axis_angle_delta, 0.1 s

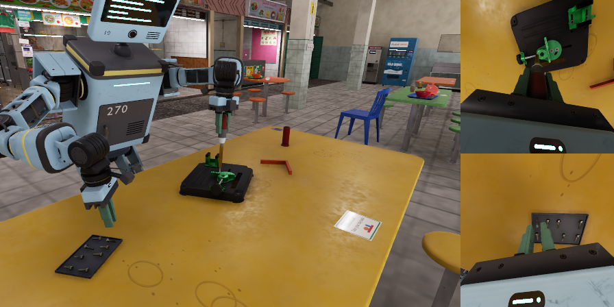R 570 -370 81, 5 11 -99, 67 -75 -4, 15. L 579 88 247, 0 -7 -100, 5 100 -7, 30. Base. Camera 1229 -688 529, -58 74 -35, 78 63 3

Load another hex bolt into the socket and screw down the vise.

right position: 0.8 -3.5 -1.8; rotation: -0.54 0.34 -0.77 7.7; gripper: 1.6
left position: 0.2 0.7 -0.8; rotation: 0.72 -0.06 0.69 4.4; gripper: 0.1
base: 0.0 0.0 0.0
